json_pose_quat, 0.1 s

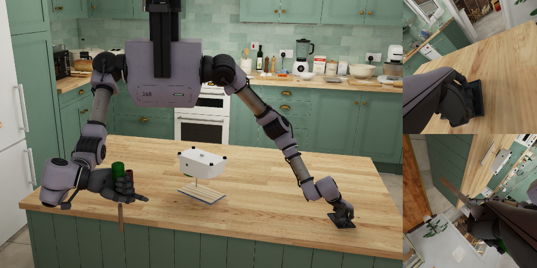R 573 -20 373, 43 89 -14, -87 37 -32, 0, tips 33 78 94, 26 110 122, 5 36 68, -11 31 65, -25 27 67. L 77 753 3, 0 0 -100, 51 -86 0, 0, tips 14 -40 108, 21 -53 109, 5 -44 66, -12 -41 58, -27 -38 54. Base. Camera 1513 197 901, -94 -3 -33, -4 100 1
{"right": {"position": [0.573, -0.020, 0.373], "rotation": [0.606, -0.501, 0.563, 0.255], "gripper": 0.000, "thumb": [0.033, 0.078, 0.094], "index": [0.026, 0.110, 0.122], "middle": [0.005, 0.036, 0.068], "ring": [-0.011, 0.031, 0.065], "little": [-0.025, 0.027, 0.067]}, "left": {"position": [0.077, 0.753, 0.003], "rotation": [0.001, 0.964, 0.266, 0.002], "gripper": 0.000, "thumb": [0.014, -0.040, 0.108], "index": [0.021, -0.053, 0.109], "middle": [0.005, -0.044, 0.066], "ring": [-0.012, -0.041, 0.058], "little": [-0.027, -0.038, 0.054]}, "base": [0.000, 0.000, 0.000]}

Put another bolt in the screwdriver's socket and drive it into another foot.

{"right": {"position": [0.573, -0.021, 0.373], "rotation": [0.604, -0.502, 0.565, 0.254], "index": [0.026, 0.110, 0.121], "middle": [0.006, 0.044, 0.059], "ring": [-0.011, 0.040, 0.051], "little": [-0.027, 0.037, 0.044]}, "left": {"position": [0.074, 0.754, 0.003], "rotation": [-0.002, 0.965, 0.262, 0.000], "thumb": [0.017, -0.046, 0.104], "index": [0.021, -0.047, 0.105], "middle": [0.005, -0.044, 0.064], "ring": [-0.011, -0.041, 0.057], "little": [-0.027, -0.039, 0.052]}}
